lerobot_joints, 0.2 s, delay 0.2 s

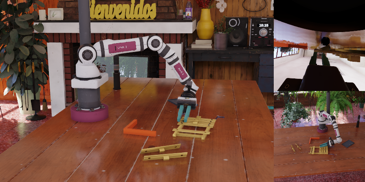R joints -21 77 71 -92 105 -63, 425 -61 30, -8 -94 -32, 100 -7 -2, 16. Camera 556 -1611 514, -20 95 -23, 98 20 -1
{"j1.pos": -20.8, "j2.pos": 76.8, "j3.pos": 70.8, "j4.pos": -92.1, "j5.pos": 104.9, "j6.pos": -63.3, "grip.pos": 20}

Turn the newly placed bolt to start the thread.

{"j1.pos": -20.0, "j2.pos": 68.4, "j3.pos": 80.9, "j4.pos": -87.5, "j5.pos": 93.9, "j6.pos": -61.9, "grip.pos": 25}
